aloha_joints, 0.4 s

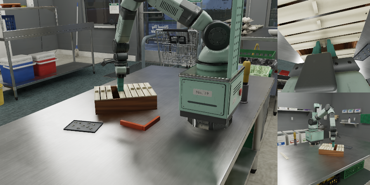R joints -23 52 -25 106 46 30 105, 480 11 91, 4 3 -100, -65 76 0, 24. Camera -332 1118 513, 51 -80 -31, -85 -53 -3
[-0.394, 0.910, -0.430, 1.850, 0.802, 0.519, 1.836, 0.25]

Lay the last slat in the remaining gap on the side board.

[-0.362, 0.840, -0.474, 1.875, 0.735, 0.579, 1.784, 0.25]
